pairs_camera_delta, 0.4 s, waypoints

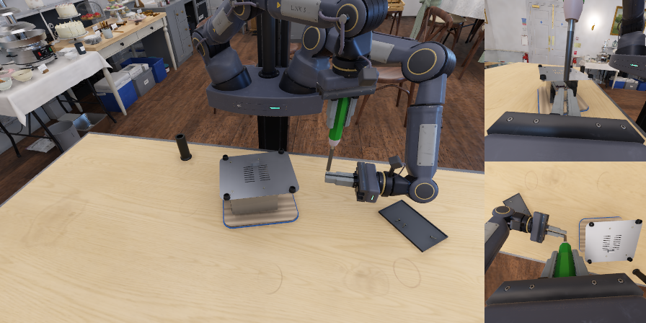R 226 -95 590, 8 75 66, -99 13 -2, 27. L 249 45 714, -96 -11 25, 26 -66 71, 5. Camera 657, -8 -75 -66

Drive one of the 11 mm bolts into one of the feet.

R: position x=+0 y=-6 z=-6 grip=-27 | L: position x=+0 y=+0 z=+0 grip=+2
